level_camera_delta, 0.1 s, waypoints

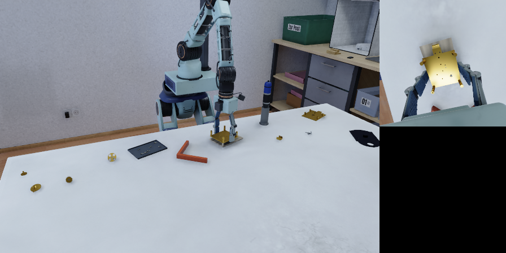R 152 626 1234, 0 100 0, 62 0 -79, 87. Base. Camera 663, 0 43 90, 100 1 0

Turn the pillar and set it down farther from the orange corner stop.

R501491500500501500487 B500500500
